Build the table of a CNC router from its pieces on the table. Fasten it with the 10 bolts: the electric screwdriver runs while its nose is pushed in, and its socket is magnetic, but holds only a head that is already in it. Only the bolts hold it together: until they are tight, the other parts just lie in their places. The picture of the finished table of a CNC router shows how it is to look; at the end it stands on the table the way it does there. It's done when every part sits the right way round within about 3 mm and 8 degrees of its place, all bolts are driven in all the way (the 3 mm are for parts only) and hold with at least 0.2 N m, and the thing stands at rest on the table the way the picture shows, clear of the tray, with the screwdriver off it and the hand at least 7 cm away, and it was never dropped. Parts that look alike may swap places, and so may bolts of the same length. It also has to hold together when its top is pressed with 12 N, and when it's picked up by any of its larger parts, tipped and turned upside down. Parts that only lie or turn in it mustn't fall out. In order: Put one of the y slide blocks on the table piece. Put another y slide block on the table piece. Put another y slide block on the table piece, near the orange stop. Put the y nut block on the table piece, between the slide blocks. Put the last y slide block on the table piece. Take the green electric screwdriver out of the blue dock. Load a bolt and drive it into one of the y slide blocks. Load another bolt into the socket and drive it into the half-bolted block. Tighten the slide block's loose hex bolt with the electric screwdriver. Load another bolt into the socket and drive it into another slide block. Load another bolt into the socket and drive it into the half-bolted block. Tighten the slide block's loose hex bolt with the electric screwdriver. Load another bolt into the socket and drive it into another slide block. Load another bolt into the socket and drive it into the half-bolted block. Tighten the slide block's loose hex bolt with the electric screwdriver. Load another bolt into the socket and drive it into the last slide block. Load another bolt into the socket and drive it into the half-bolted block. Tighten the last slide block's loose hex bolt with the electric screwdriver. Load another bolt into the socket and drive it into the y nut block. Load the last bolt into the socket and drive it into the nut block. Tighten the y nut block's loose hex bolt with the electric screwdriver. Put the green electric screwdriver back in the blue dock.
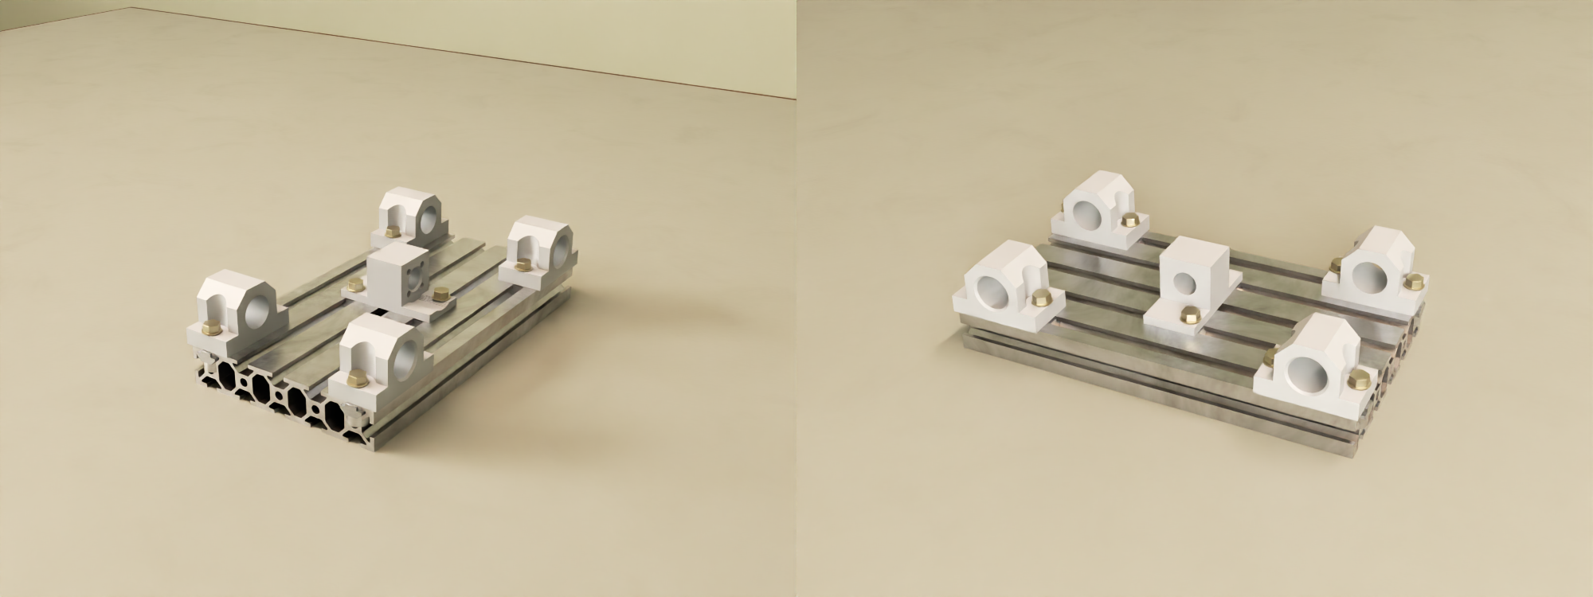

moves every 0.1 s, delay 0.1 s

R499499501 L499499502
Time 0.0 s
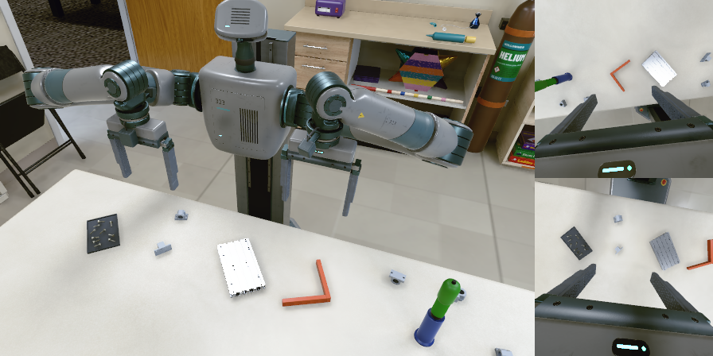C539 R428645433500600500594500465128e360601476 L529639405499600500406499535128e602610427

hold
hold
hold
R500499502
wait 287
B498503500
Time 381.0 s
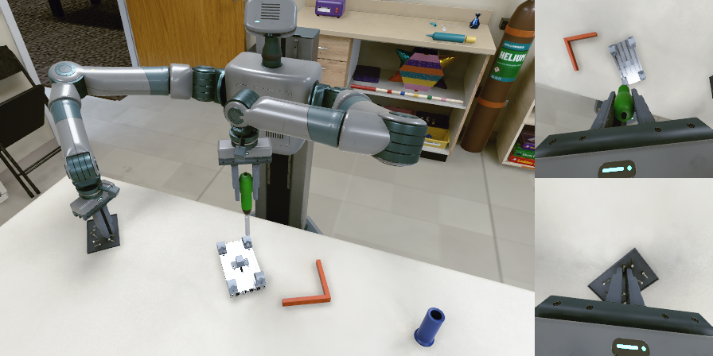C539 R376718454501600500455500411008e346620528 L488663438499600499400499491036e570599414

hold
hold
R501499501500500501492
hold
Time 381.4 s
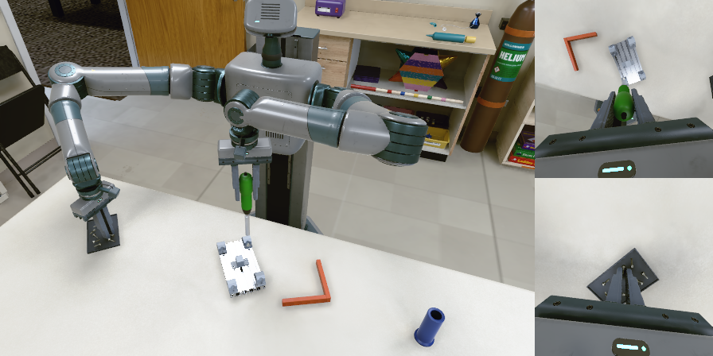C539 R376719454501600500455500411004e346620528 L488663438499600499400499491036e570599414

hold
hold
hold
hold
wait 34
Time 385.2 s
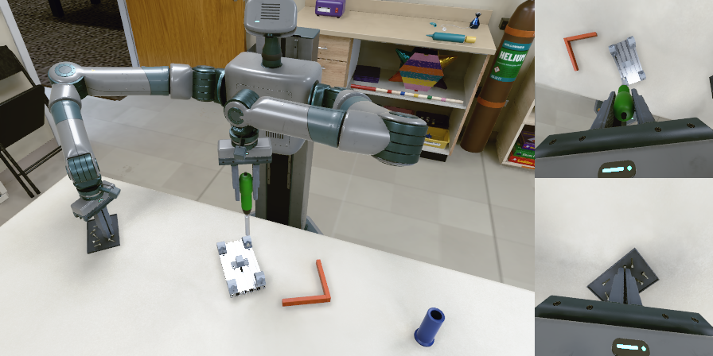C539 R376719454500600500455500411003e346620528 L488663438499600499400499491036e570599414

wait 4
R501498501
R501492501
R502485500499500499500
R507475499498500497500
R515469498497500493500
R529473498494499487500
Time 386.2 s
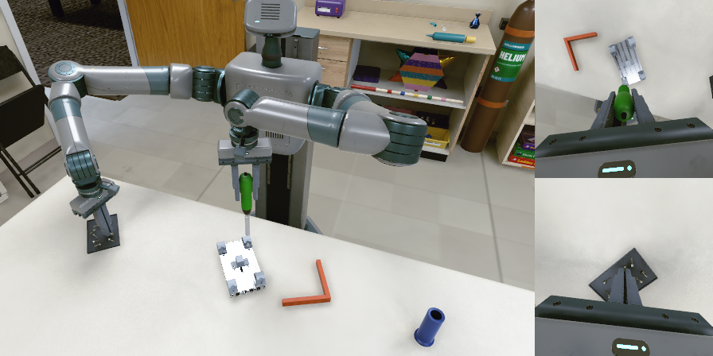C539 R377714454502600499455500411003e346618530 L488663438499600499400499491036e570599414

R542483497491499481500e495506517
R556491494488500475500
R565495490486500470500
R572496489485500467500
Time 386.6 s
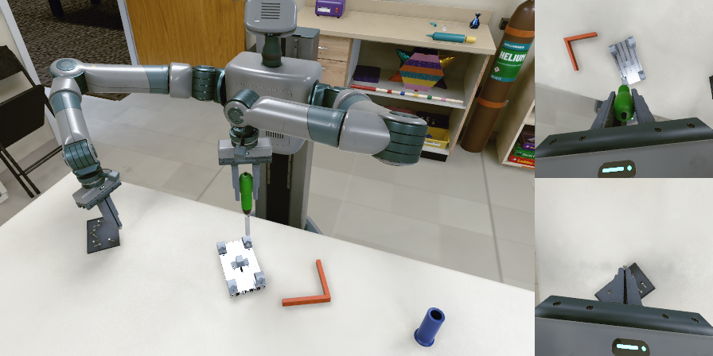C539 R390709452522597490456500410003e344621536 L488663438499600499400499491036e570598414

R574494489484500465500 L501498500
R575493490483500465500e496534514 L496496501
R574492491482500465500 L489494503
R573491491482500465500 L475491506
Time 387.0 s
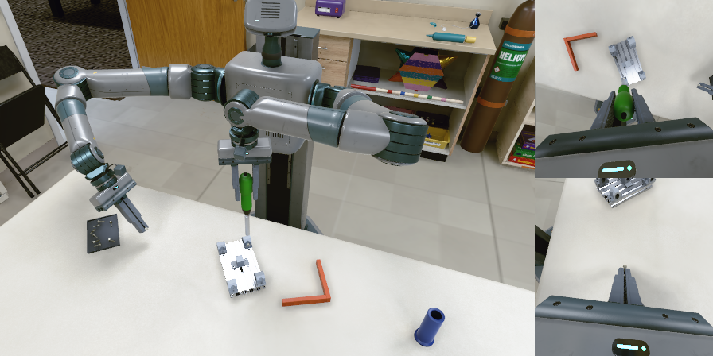C539 R416707448559576473457501410003e342631541 L487663438499600499400499491036e569598414

R572491492483501464500e502548501 L462488508e459490503
R570491493483501465500e504552496 L451485509
R566492493484501467500e507557493 L445483510
R558492494486502471500 L441482511
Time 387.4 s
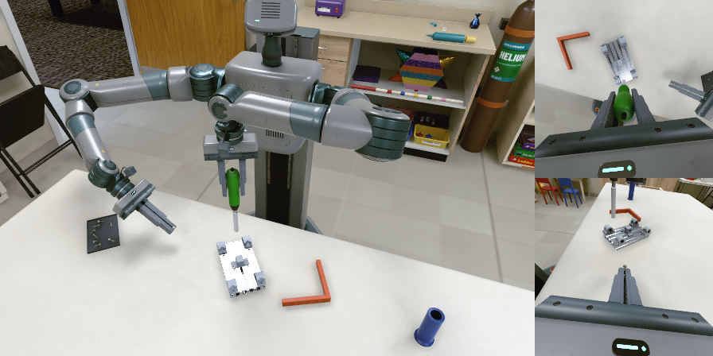C539 R436705446580548464458501409003e343646540 L475659440500600500400500491036e554595415

R548492494488502475500 L441484512
R535495496491502481500 L449492511
R523496497493501487500 L459500509
R513498499 L474507505e474504504
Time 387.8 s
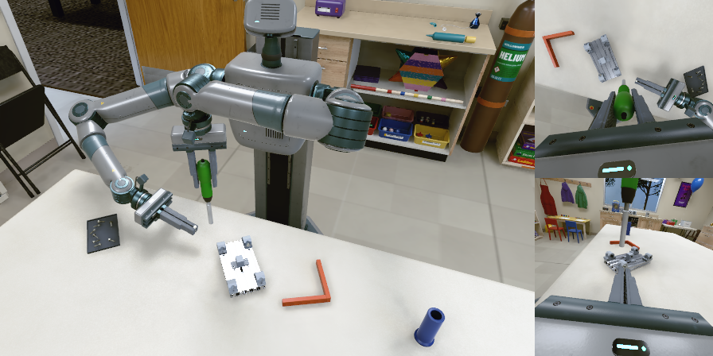C539 R451703444589519458457501410003e347663540 L456656444500600499400500491036e537593419

R508498500 L487511503
L496509501
hold
L501501501
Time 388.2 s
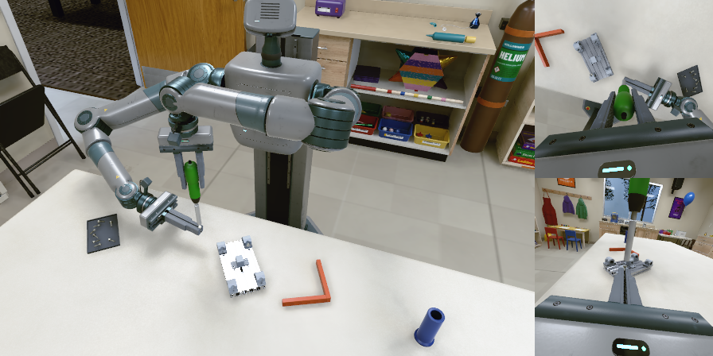C539 R453703444589516458457501410003e348666540 L452659444500600499400499491036e534594419

hold
hold
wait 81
L502499501
L502500501
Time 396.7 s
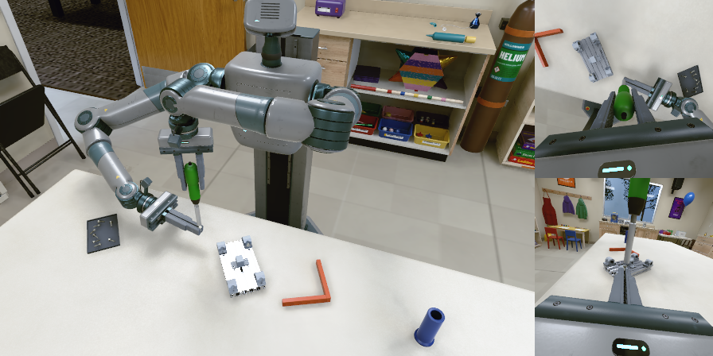C539 R453703444589516458457501410003e348666540 L452660444499600499400499491036e534594419

L502503501
L502506501
L502509501
L501511501
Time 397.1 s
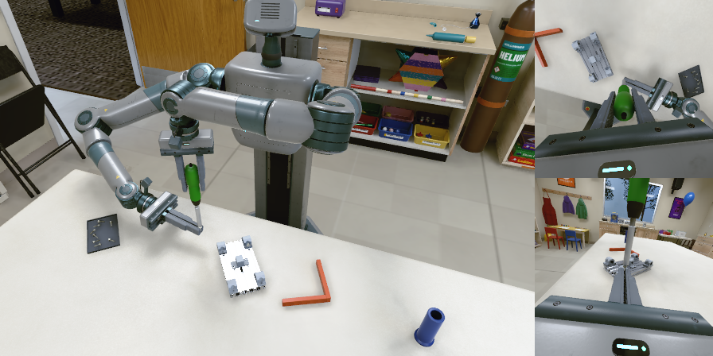C539 R453703444589516458457501410003e348666540 L452662444499600499400499491036e534595418

L501510501
hold
hold
L502503501
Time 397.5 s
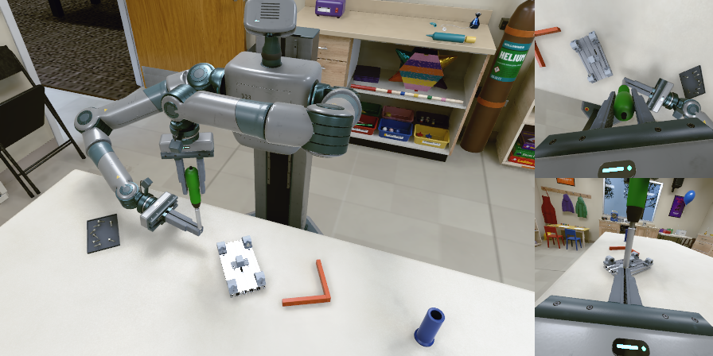C539 R453703444589517458457501410003e348666540 L452663445499600500400499491036e534596418

L502502501
L501502501
L500501502
L500499502
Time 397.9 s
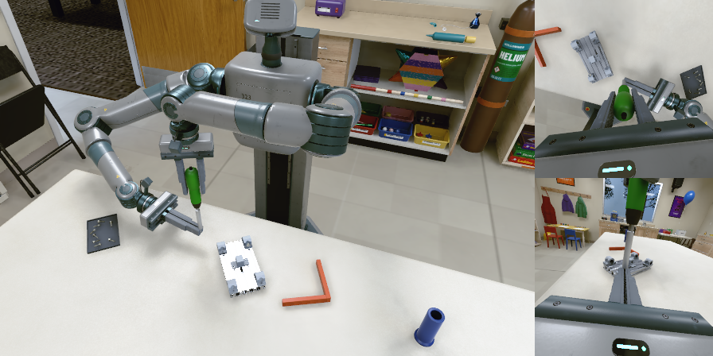C539 R453703444589516458457501410002e348666540 L452663445500600499400500491036e533596418

R502497501500500499500 L501498501
hold
L502498501
hold
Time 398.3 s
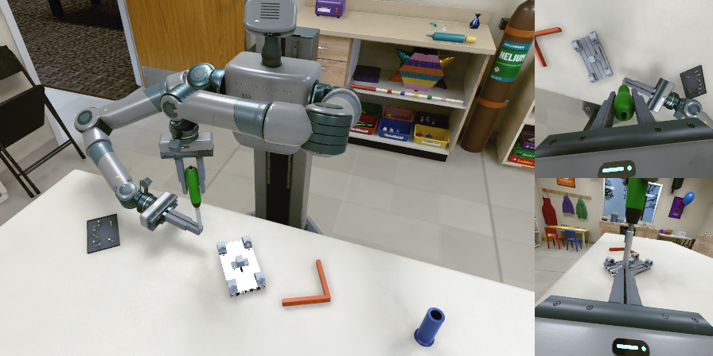C539 R453703444589516458457501410002e348666540 L452663445500600499400500491036e533596418

hold
hold
hold
hold
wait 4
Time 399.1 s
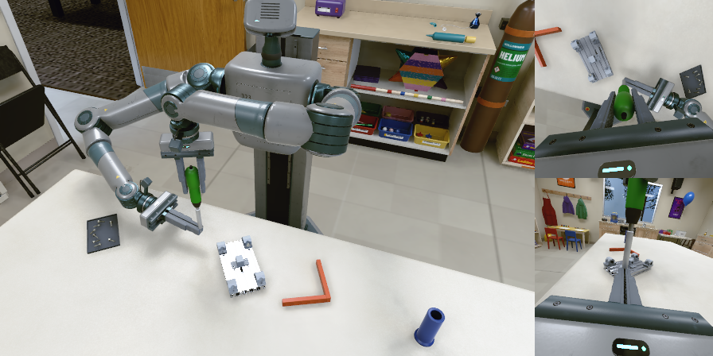C539 R453703444589516458457501410003e348666540 L452663445500600499400500491036e533596418

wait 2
L501498501
L501497501
L501496501
L501496500
L501495501
R501500500 L501495501
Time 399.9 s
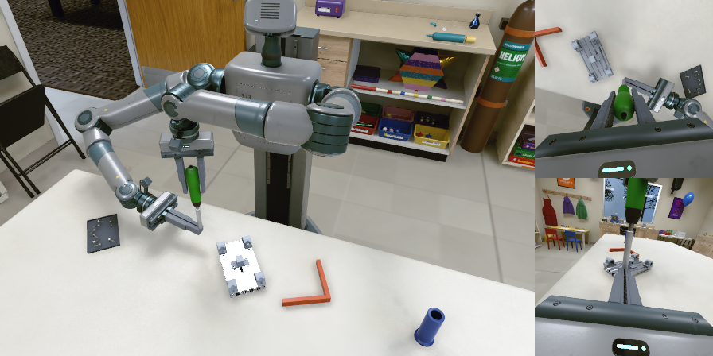C539 R453702444589515458457501410003e348666540 L452662445500600499400500491036e533596418

R501499501500500500500 L501498501
L501499501
hold
hold
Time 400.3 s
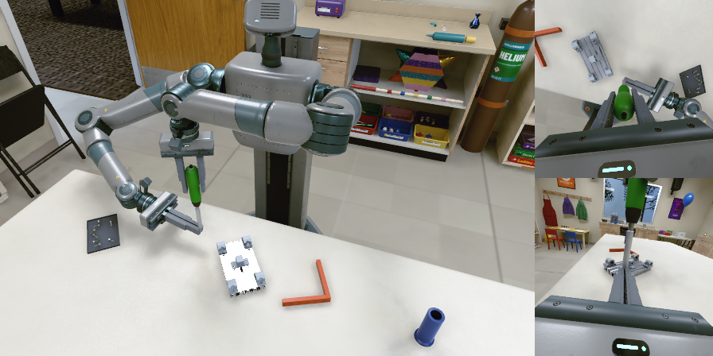C539 R453702445589515458457501410003e348666540 L452662445500600499400500491036e533596418

hold
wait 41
R501499500500500500514
R501499500500500500513
hold
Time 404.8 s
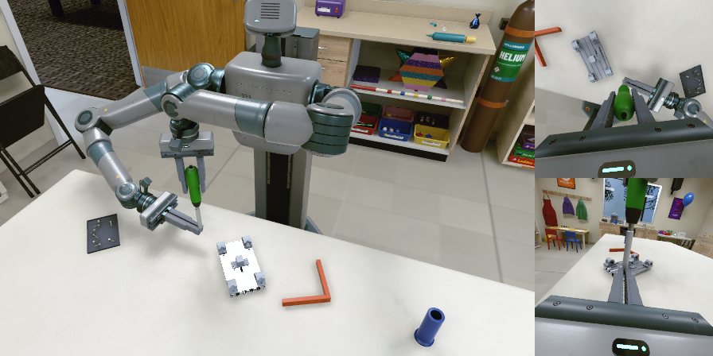C539 R453702444589515458457501410016e348666540 L452663445500600499400499491036e533596418

hold
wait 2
L501497501
L501492500
L501485500
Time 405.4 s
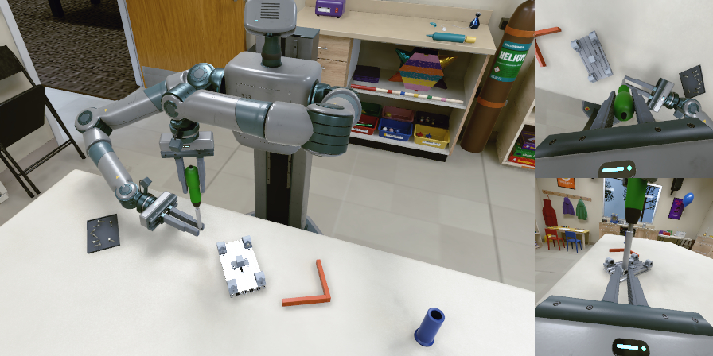C539 R453702444589515458457501410016e348666540 L452662445500600499400499491036e533596418

L503477500
R502499500500500501494 L506473501
R505499498500499502500 L517479502
R509498494501499503500 L531489504
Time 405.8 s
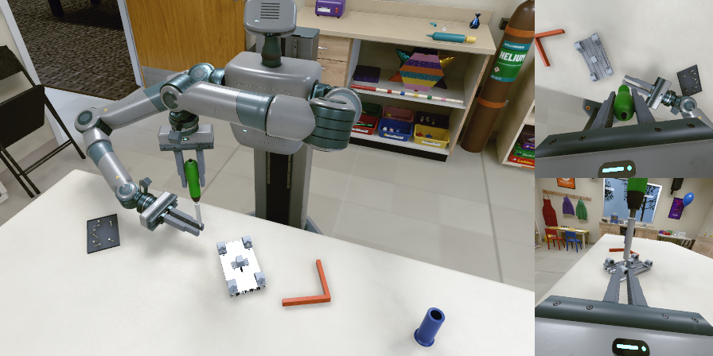C539 R453702444589516458458501409009e348666540 L454655445499600499400499491036e535592419

R519498488502497505500 L547502505
R528496482502496508500 L559511505e550505489
R537495476503494511500 L565516505
R541493473504493512500 L565518504
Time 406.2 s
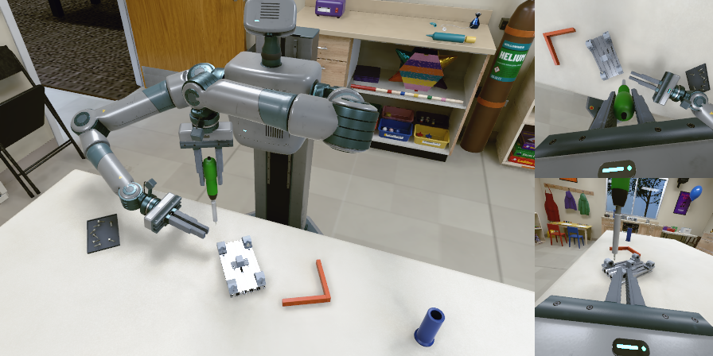C539 R460702439590523462461500408009e349661528 L469658446499600499400499491036e550593416

R543493471504492513500 L556523504
R543493471504492513500 L543527503
R542494472504492513500 L527527502
R540495473504492513500e536448429 L514523501
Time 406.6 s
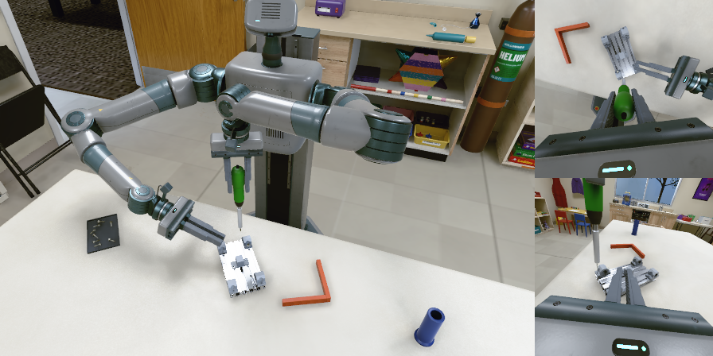C539 R474700430589536472470500405009e356647504 L484666447499600499400499491036e563598413

R535498477504493511500 L507515501e504509497
R527502482503495508500
R518509490502497505500
R510516496
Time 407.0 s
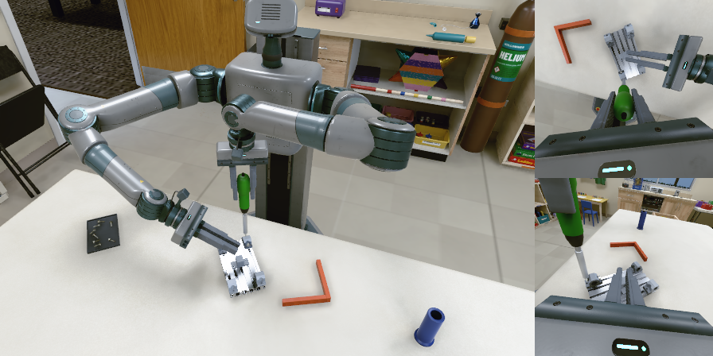C539 R484700423587545479476501403009e366636488 L486670446499600499400499491036e564600413

R504517500
R502514501
R501508501
hold
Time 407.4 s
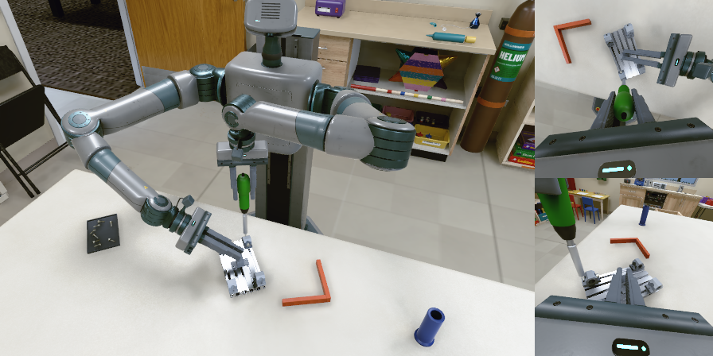C539 R485705423586546480477501403009e367639487 L486670446499600499400499491036e564600413

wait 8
R500500501
R500501501
R501502501
hold
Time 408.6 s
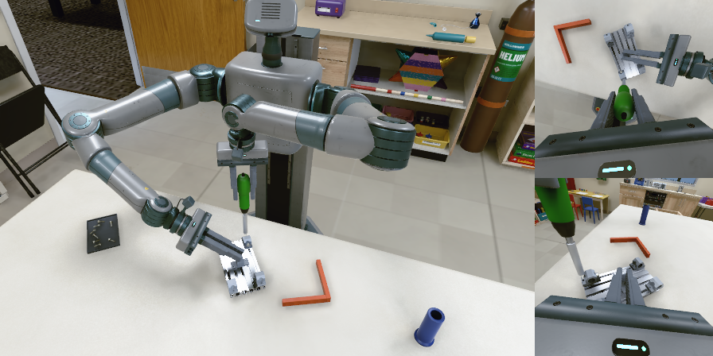C539 R485706423586546480476501403009e367640487 L486670447499600499400499491036e564600413

hold
hold
hold
R500502501
Re501505500
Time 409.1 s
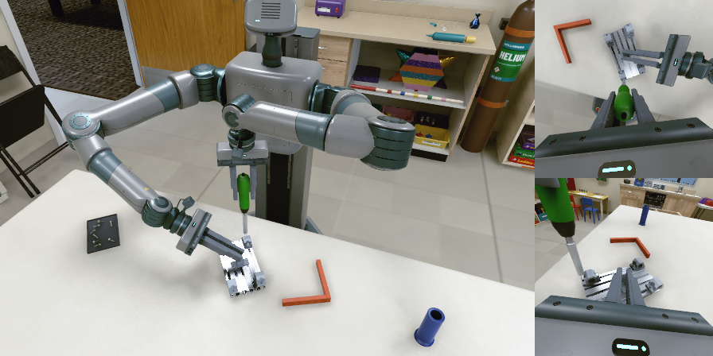C539 R485706423587546479476501403009e367640487 L486670447499600499400499491036e564600413

R500503501
hold
hold
hold
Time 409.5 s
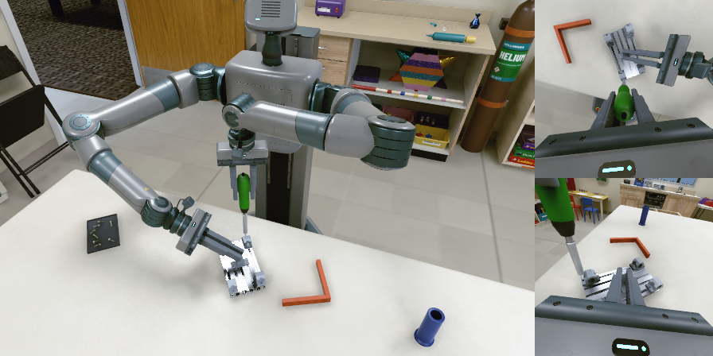C539 R485706423587546479476501403009e367641487 L486670447499600499400499491036e564600412

hold
hold
hold
hold
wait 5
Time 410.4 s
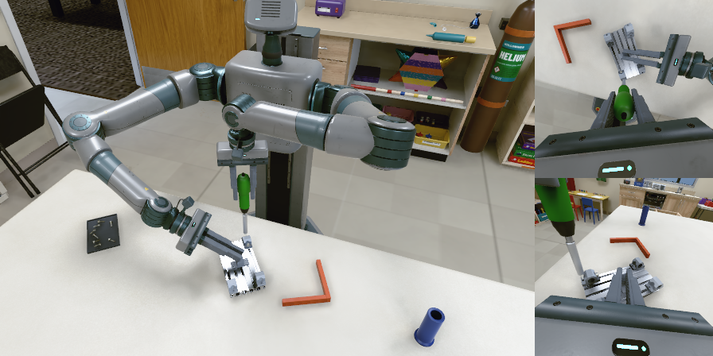C539 R485706423587546479476501403009e367641488 L486670447499600499400499491036e564600412

hold
hold
hold
hold
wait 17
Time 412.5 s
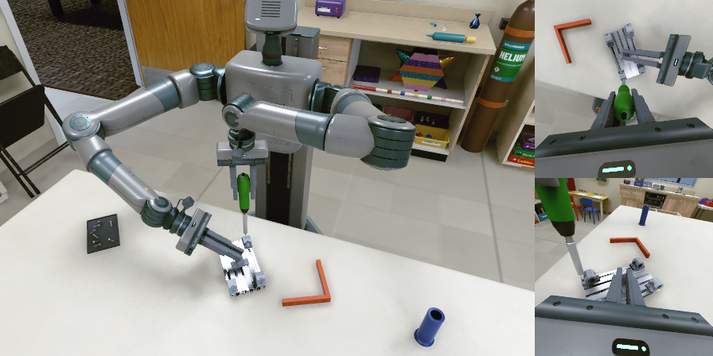C539 R485706423587546479476501403009e367641488 L486670447499600499400499491036e564600412

hold
hold
hold
hold
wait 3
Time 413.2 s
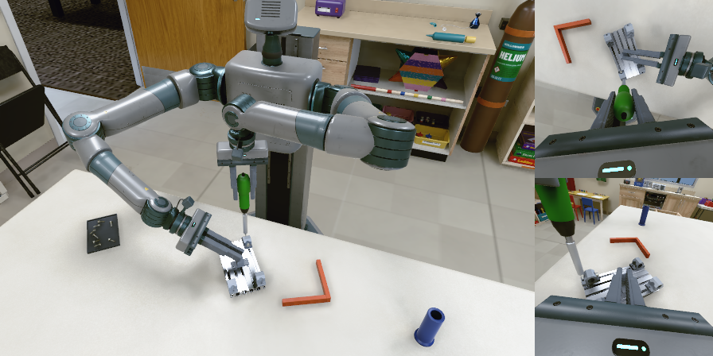C539 R485706423587546479476501403009e367641488 L486670447499600499400499491036e564600412

hold
hold
hold
hold
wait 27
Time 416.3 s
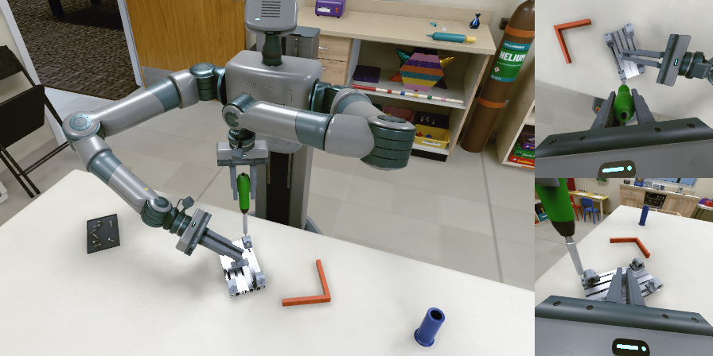C539 R485706423587546479476501403009e367641488 L486670447499600499400499491036e564600412

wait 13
L500499501
L500500501
L500502500
L501503500
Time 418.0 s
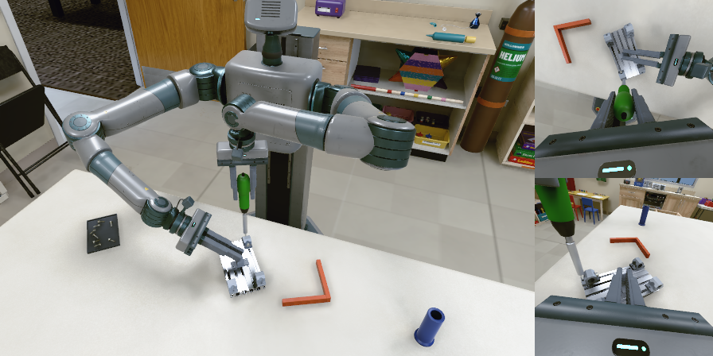C539 R485706423587546479476501403009e367641488 L486671447499600499400499491036e564600412

L501505500
L501505501
L501506501
L501506501
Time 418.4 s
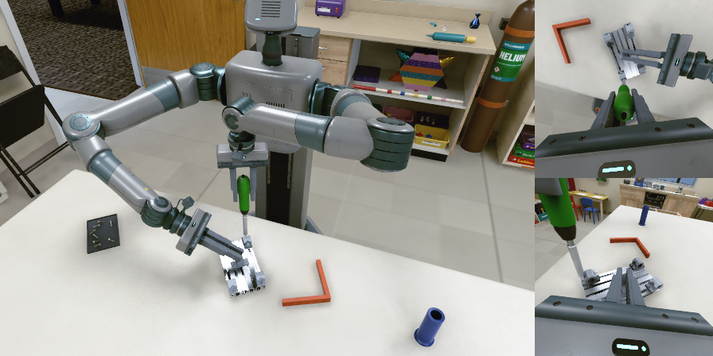C539 R485706423587546479476501403009e367641488 L486672447499600499400499491036e564601412

hold
R501504501 L501499500
L500495500
hold
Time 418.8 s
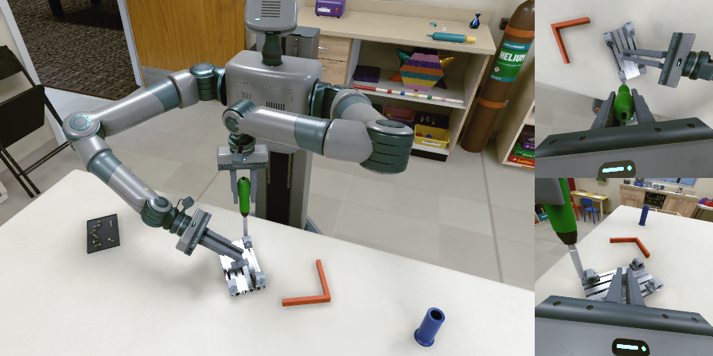C539 R485706423587545479476501403009e367642488 L486673446499600499400499491036e564602412

hold
hold
hold
hold
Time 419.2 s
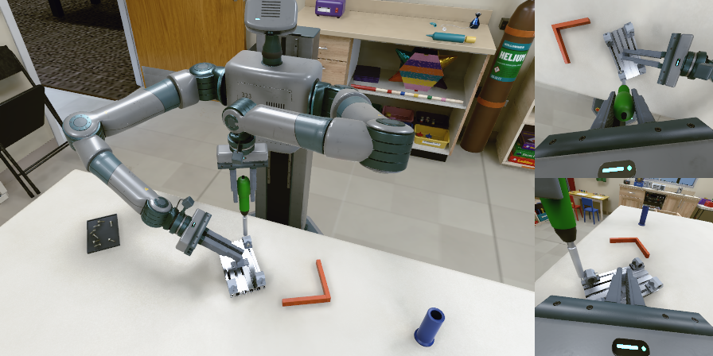C539 R485706423587545479476501403009e367642488 L486672446499600499400499491036e564602412

hold
R501503502
hold
hold
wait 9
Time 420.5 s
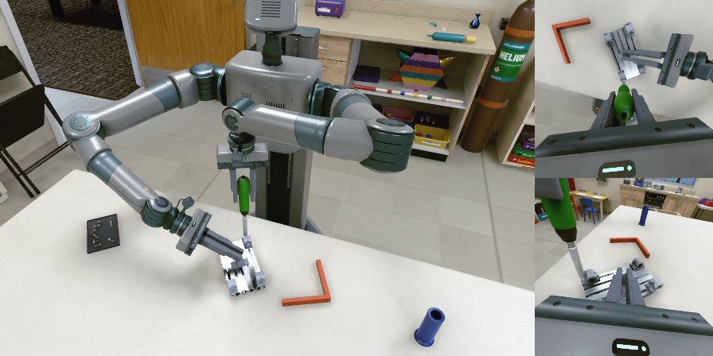C539 R485706423587546479476501403009e367641488 L486672446499600499400499491036e564602412

hold
hold
hold
hold
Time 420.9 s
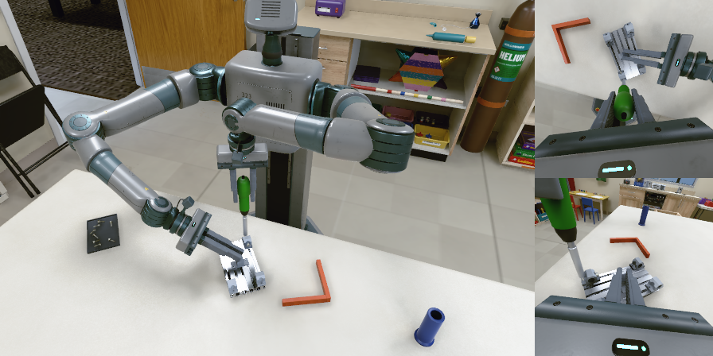C539 R485706423587546479476501403009e367641488 L486672446499600499400499491036e564602412

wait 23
L501500501
L501503501
L501504501
L501503501
L500502501
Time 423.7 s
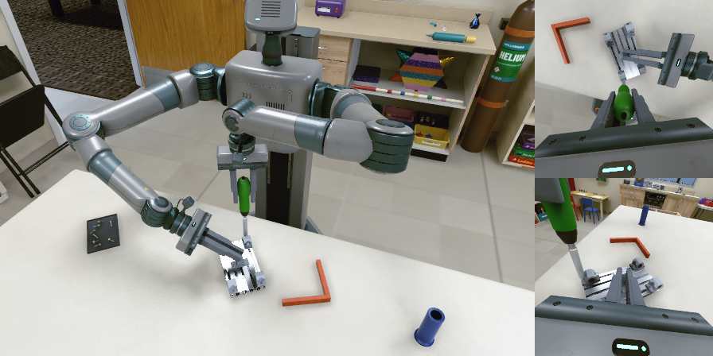C539 R485706423587546479476501403009e367641487 L486674447499600499400499491036e564603412

L500503501
L500503501
L501504501
L501505501
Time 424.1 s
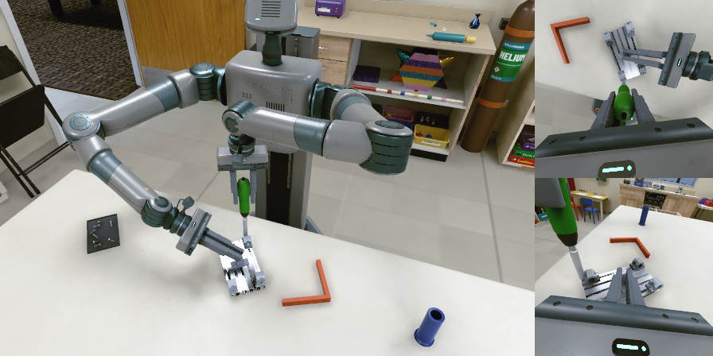C539 R485706423587546479476501403009e367641487 L486674447500600499400499491036e563603412

hold
L501504500
L501504500
hold
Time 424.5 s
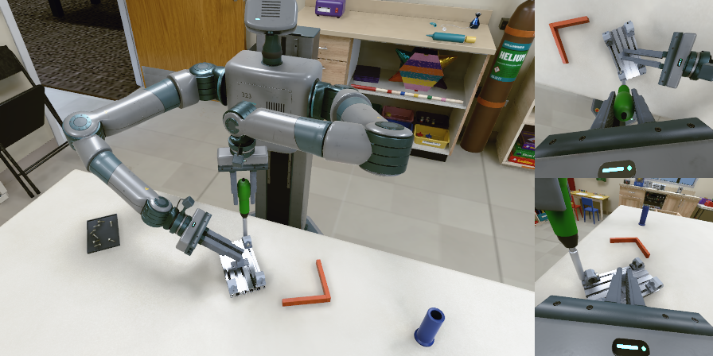C539 R485706423587546479476501403009e367641487 L486675447499600499400499491036e564604411

L501504500
hold
L501504501
hold
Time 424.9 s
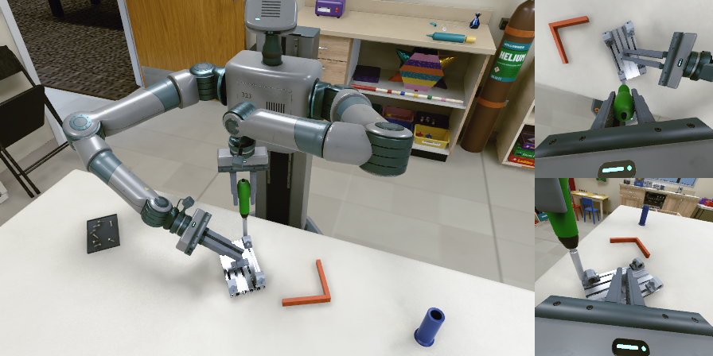C539 R485706423587546479476501403009e367642487 L486675447499600499400499491036e564604411

hold
hold
hold
L501503500
